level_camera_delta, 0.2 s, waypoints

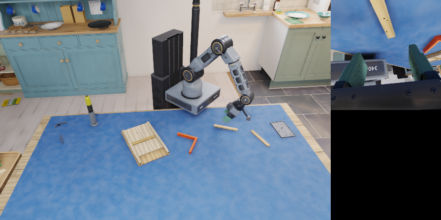R 365 984 1199, -50 85 16, -34 -2 -94, 74. Base. Camera 1085, -2 61 79, 100 3 0

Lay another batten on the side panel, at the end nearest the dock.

R502504499491514500464 B500500500
